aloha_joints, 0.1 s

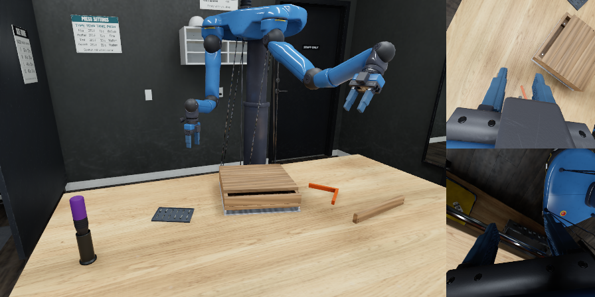R joints -20 0 101 0 -100 -79, 413 -94 890, 0 0 -100, -99 -16 0, 70. L joints 68 52 63 37 -109 -73, 433 739 1177, 54 -19 -82, -34 -94 0, 42. Torso joints 791. Base. Camera 1450 956 1317, -75 -60 -30, -62 78 -1
[1.178, 0.911, 1.094, 0.643, -1.905, -1.280, 0.45, -0.351, -0.006, 1.758, -0.003, -1.747, -1.383, 0.75, 0.791, 0.000, 0.000, 0.000]

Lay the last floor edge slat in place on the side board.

[1.178, 0.910, 1.096, 0.643, -1.906, -1.279, 0.45, -0.350, -0.007, 1.758, -0.002, -1.747, -1.383, 0.75, 0.791, -0.035, 0.026, -0.008]
